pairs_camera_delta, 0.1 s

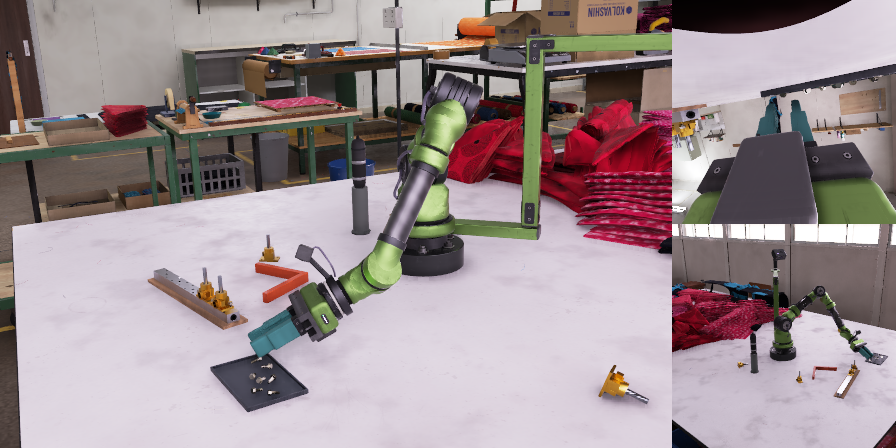R -120 186 1165, -86 50 -6, 22 27 -94, 22. Camera 540, -4 -96 -29

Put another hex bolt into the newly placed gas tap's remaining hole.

grip=-6
